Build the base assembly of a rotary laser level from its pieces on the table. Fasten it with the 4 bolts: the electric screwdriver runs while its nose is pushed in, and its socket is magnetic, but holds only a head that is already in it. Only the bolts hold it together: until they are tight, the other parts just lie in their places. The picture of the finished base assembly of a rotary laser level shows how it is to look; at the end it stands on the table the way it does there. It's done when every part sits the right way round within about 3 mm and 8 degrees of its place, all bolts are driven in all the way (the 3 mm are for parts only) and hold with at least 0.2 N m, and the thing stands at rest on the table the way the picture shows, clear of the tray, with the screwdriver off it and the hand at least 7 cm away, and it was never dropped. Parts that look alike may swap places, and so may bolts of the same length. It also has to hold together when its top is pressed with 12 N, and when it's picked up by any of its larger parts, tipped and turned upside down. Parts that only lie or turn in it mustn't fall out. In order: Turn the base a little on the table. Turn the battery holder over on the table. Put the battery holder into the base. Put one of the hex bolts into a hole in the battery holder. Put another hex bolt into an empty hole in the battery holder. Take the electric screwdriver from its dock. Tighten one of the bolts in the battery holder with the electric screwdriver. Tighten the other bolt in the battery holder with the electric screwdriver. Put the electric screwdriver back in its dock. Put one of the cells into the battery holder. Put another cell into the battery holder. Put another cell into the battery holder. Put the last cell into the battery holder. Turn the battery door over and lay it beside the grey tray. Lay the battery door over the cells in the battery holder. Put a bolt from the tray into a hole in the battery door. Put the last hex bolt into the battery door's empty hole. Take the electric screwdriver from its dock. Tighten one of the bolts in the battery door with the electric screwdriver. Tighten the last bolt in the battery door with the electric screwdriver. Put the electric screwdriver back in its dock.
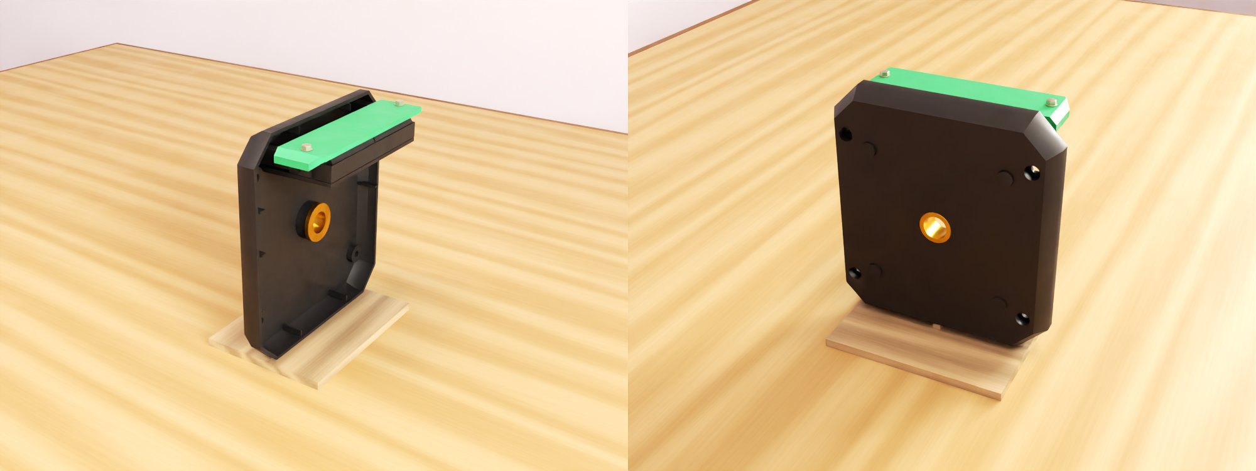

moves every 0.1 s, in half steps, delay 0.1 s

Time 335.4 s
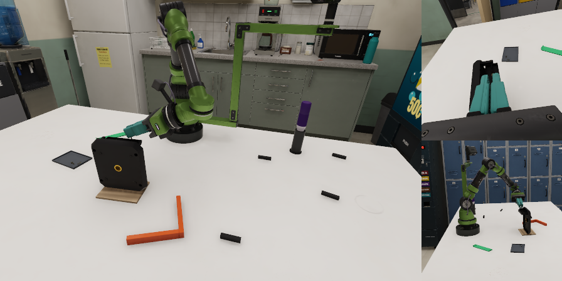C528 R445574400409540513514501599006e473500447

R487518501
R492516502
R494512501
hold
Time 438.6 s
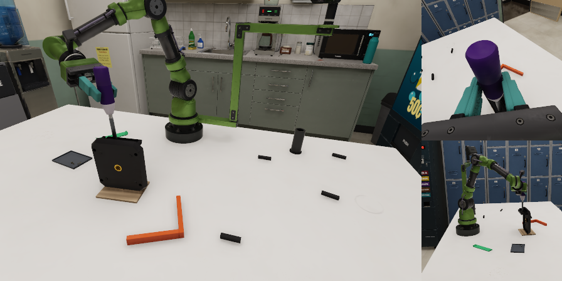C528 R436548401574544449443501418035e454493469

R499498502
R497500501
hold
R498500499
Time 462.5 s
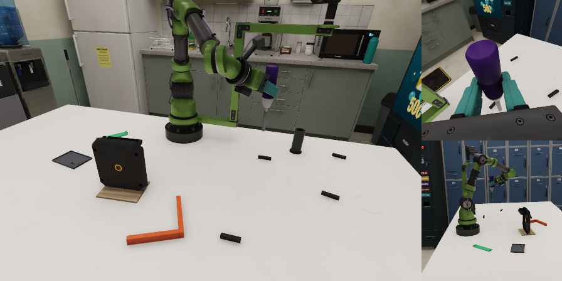C528 R550548427571544555561501421035e478494460

R584508564501468498500
R583508566501468498500
R582508568500468500500
R579508568500468500500
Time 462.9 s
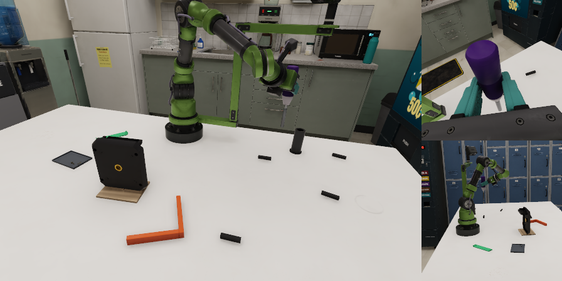C528 R571550443553544572581500441035e490500452

R579506566501468498500
R578506560501470498500
R562518547500478500500
R539534531500486500500
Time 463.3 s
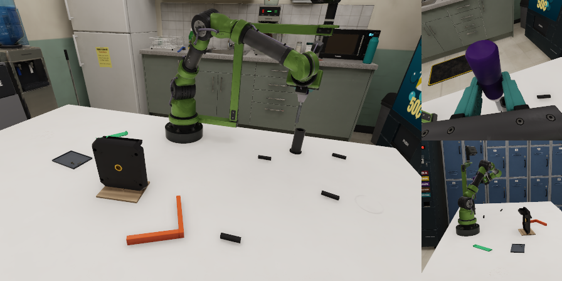C528 R586552456536544582591500459035e501506447

R520546513
R508554503501498498500
R501564498
R500572500
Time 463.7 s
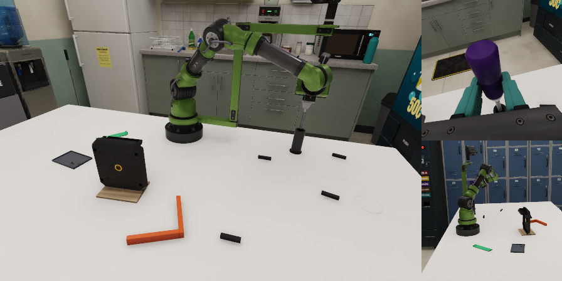C528 R592561460531544584594500466035e508512444

R500570500
R501566498
R501552498
R497536501
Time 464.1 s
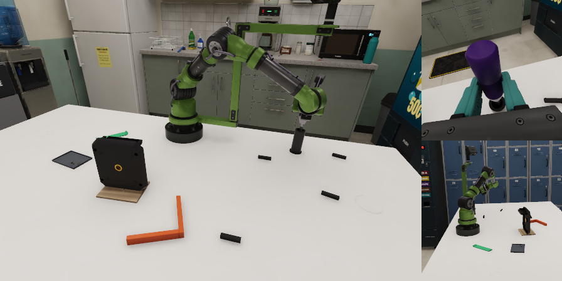C528 R592577460531544584594500466035e511518440

R497526501
R498524499
R500514500
R500504500
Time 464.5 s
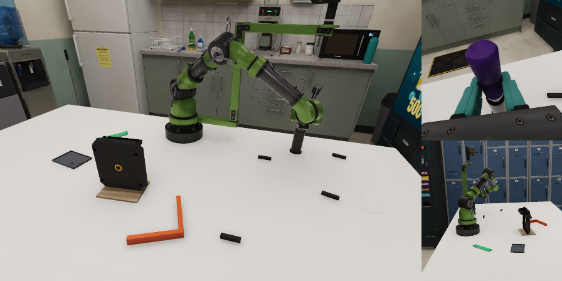C528 R592584460531544585594500466035e512521439

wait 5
R500502500500500500521
hold
hold
hold
hold
